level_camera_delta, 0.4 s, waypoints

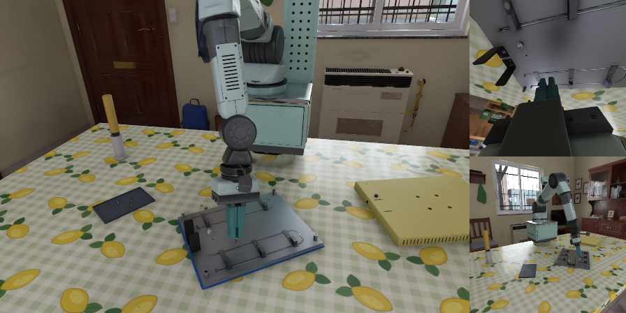R -17 465 527, -6 95 -31, 92 17 35, 5. Camera 1282, -2 46 89, 100 4 0

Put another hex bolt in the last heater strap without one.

R490500490510501497495
